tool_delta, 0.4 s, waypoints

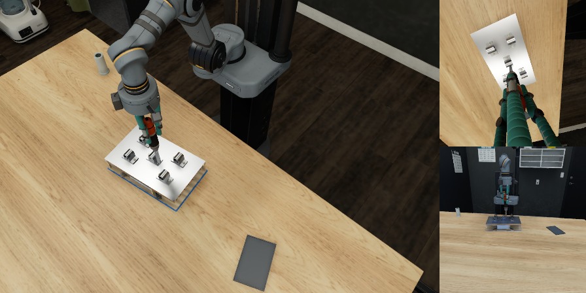R -208 844 625, 2 100 -1, 21 1 98, 33. Base. Camera 1080, 0 83 56, 100 0 0

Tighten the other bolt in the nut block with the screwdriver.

R500499483500500500467
